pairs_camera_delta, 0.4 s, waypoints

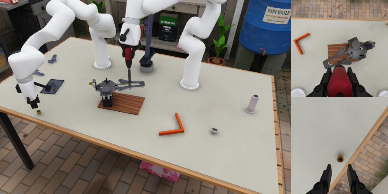R -600 27 1214, 0 77 64, 14 63 -76, 37. L -90 -230 1184, -14 94 31, -94 -23 26, 36. Camera 881, 0 -77 -64

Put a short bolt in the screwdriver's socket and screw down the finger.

R: position x=+0 y=+0 z=+0 | L: position x=+1 y=+6 z=+5 rotation rx=+0.3 ry=-0.2 rz=+0.1 grip=-36
